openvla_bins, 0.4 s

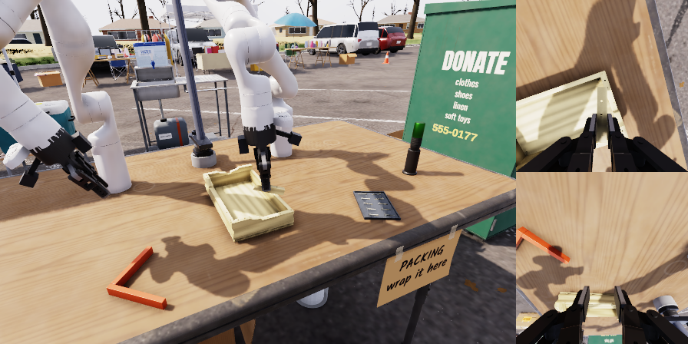R -372 31 655, 39 68 62, -52 -39 76, 36. L 18 20 704, 11 91 40, 7 40 -91, 13. Camera 460, -4 -90 -43

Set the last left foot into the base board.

61 147 128 147 179 191 98 141 146 123 140 97 69 0
